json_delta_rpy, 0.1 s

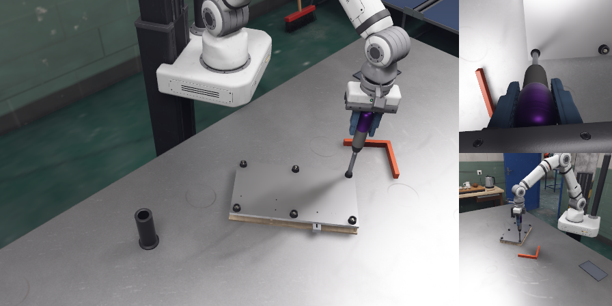R 507 -311 951, -1 -1 -100, -98 -21 1, 34. Base. Camera 449 -1152 1651, -22 67 -71, 95 31 0

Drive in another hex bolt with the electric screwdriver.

{"arm": {"grip": 0.00}}
